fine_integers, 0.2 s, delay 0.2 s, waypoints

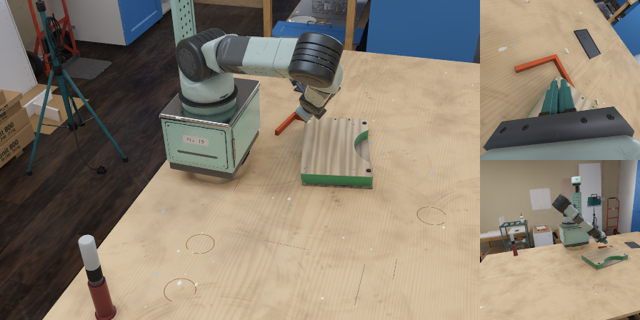R 223 221 860, -26 71 -65, 50 68 54, 6. Camera 557 -1236 1749, -30 76 -58, 94 34 -5
22324,22129,86037,-5293,-24550,-9748,618

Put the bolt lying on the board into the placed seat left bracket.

20999,21964,86281,-8184,-22099,-9478,0
